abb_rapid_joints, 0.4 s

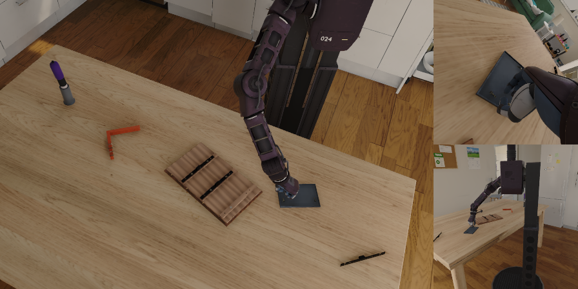R joints 60 29 -109 57 -57 36 97, 472 -132 22, -1 -14 -99, 5 99 -14, 2, tips 14 29 90, 15 50 92, 6 37 62, -8 34 55, -18 33 50. Torso joints 791. Base. Camera 1192 -442 1208, -62 4 -79, 0 100 6
MoveAbsJ [59.6,29.3,-109.1,57.1,-56.7,36.1,97.2], vmax, fine, tool0;
g_MoveTo 2.1;
Set_thumb [14.4,28.6,90.5];
Set_index [15.0,50.1,92.0];
Set_middle [5.6,36.6,62.5];
Set_ring [-8.5,34.1,55.4];
Set_little [-18.1,32.8,50.2];
Set_torso [790.9];
Set_base [0.0,0.0,0.0];

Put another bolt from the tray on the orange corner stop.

MoveAbsJ [57.4,29.7,-109.1,57.5,-56.8,33.6,97.3], vmax, fine, tool0;
g_MoveTo 2.3;
Set_thumb [14.8,28.8,90.5];
Set_index [14.9,50.1,92.0];
Set_middle [5.5,36.4,62.1];
Set_ring [-8.5,34.2,55.1];
Set_little [-17.8,32.7,49.6];
Set_base [0.1,0.2,0.0];
